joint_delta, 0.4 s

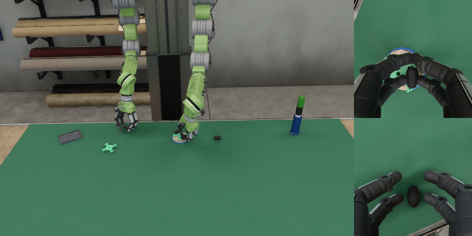R joints -2 -41 50 78 147 90 -88, 386 -215 26, 20 -10 -97, -44 -90 0, 30, tips 18 -23 147, 18 23 146, -18 23 147, -18 -23 147. L joints -8 25 5 55 141 134 -1, 466 98 33, -38 -13 -92, 70 61 -37, 0, tips 18 3 146, 18 -7 146, -18 -15 146, -18 13 145. Torso joints 782. Base. Camera 1722 97 963, -83 -3 -55, -1 100 -3

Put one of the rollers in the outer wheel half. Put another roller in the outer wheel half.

R500499500501500500500486t500508500i500494500m500492500r500508500 L499500499500500498503530t500520501i500484500m500490501r500512501 B500500500
